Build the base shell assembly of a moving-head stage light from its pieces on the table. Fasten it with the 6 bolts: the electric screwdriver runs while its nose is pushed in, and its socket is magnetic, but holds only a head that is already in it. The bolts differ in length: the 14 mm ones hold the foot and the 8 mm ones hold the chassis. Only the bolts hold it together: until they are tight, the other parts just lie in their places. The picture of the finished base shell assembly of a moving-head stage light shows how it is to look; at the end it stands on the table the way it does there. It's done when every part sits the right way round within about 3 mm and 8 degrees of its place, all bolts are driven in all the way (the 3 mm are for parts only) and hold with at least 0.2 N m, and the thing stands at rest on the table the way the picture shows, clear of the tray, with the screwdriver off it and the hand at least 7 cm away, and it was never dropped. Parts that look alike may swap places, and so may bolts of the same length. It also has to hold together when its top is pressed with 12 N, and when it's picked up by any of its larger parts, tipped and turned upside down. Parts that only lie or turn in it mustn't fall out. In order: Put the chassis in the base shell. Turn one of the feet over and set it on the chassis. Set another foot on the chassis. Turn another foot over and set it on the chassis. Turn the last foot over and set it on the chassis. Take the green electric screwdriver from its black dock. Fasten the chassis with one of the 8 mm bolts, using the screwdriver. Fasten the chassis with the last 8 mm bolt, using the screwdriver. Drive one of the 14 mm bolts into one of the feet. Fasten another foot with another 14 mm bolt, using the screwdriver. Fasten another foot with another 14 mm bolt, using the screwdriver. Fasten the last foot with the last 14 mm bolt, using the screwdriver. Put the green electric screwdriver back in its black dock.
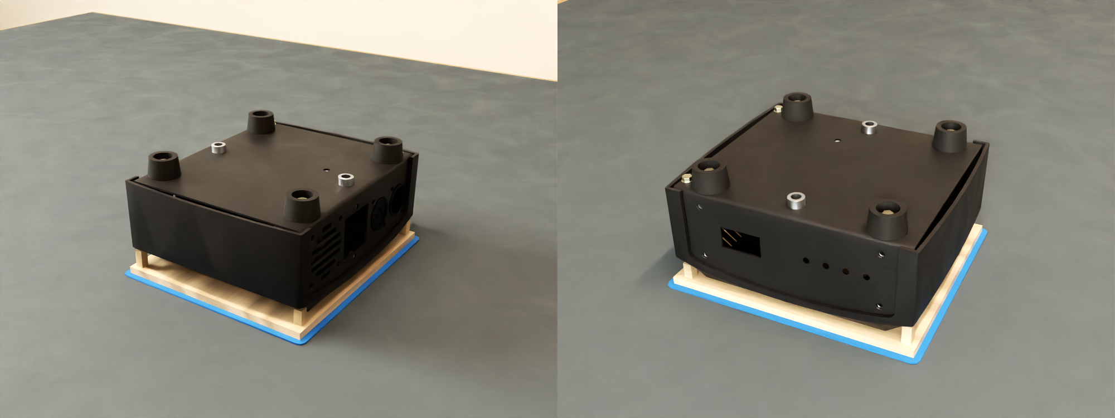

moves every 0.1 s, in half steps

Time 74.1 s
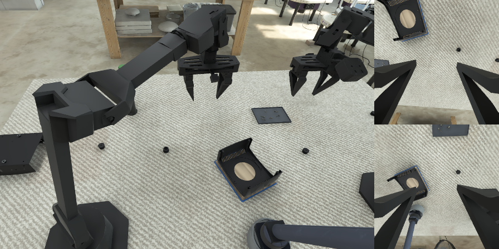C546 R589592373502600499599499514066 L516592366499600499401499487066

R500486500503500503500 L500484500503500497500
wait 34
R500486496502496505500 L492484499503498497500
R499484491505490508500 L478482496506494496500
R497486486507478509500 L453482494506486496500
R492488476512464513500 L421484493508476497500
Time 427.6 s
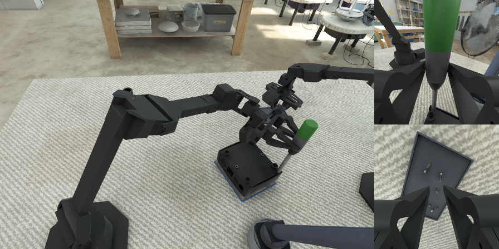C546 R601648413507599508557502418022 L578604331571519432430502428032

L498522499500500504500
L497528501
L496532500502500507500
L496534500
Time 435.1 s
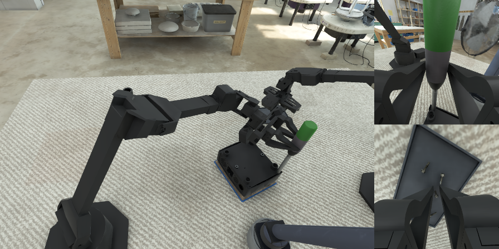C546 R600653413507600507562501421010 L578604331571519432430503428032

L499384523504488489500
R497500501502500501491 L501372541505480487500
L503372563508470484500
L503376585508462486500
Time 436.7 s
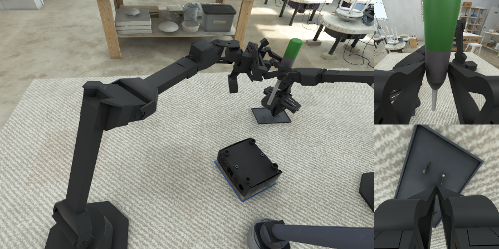C546 R600653413506600507562502421002 L576576379598519493493504400032

L488420491
hold
hold
hold
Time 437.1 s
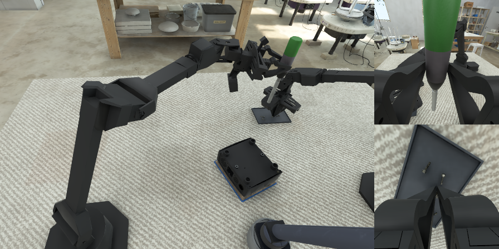C546 R600653413506600507562502421002 L576575380598519495494505400032

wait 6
R498496499
R494476504503500503500 L490430487508500490500
R491454507504500506500 L489434489
R489438506503500510500 L489440489505500491500
R487422506499498514500 L489444489
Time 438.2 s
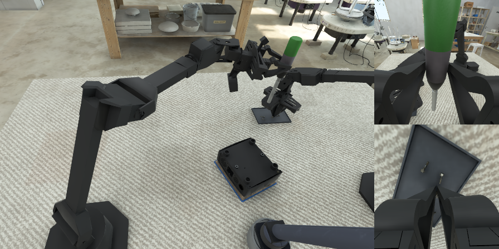C546 R600653412507600506562501421002 L576575380598519495494505400032

R480410501489498524500 L489446489
R478410491477496532500 L491448490
R469424475461494540500
R461434463447492548500 L491448490
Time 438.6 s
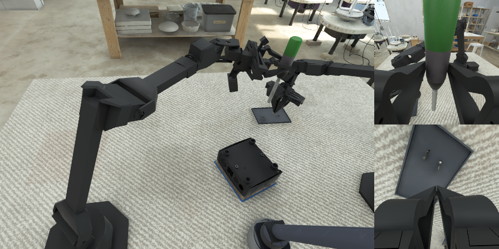C546 R598645409495600492565497424002 L576575380598519495494505400032

R453434456440490554500
R449438450436488554500
R446438447435488556500
R442432445434486558500
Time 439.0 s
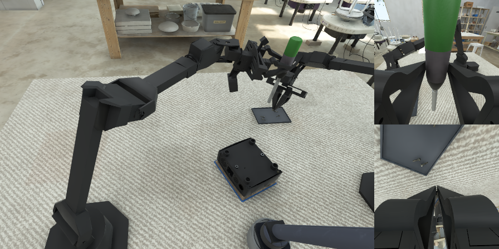C546 R591637401470585457571490431002 L576575380598519495494505400032

R442430445434486560500
R442428445436486561500
R441428443436486559500
R441428443437486557500
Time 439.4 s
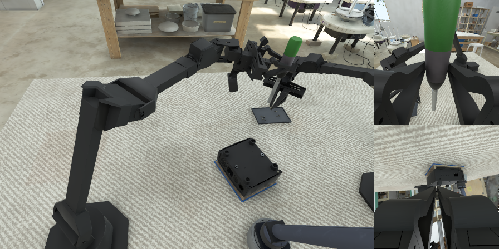C546 R583629392454556431579489439002 L576575380598519495494505400032

R443432441443486553500
R448438441452486546500
R458436447467490536500
R467436457483494528500
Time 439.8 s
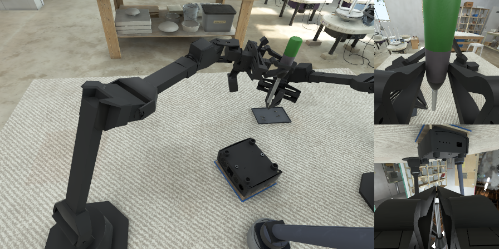C546 R574620382450515415586494449002 L576575380598519495494505400032

R479448470
R486460482
hold
hold
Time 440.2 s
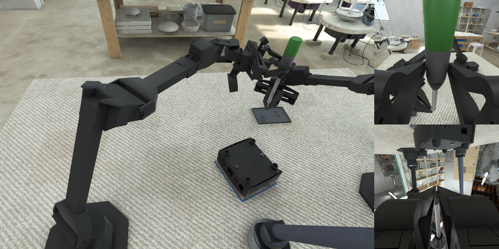C546 R572618379450508414586495450002 L576575380598519495494505400032

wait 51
R497466497
R497464497504500506500
R498460495
R498456493
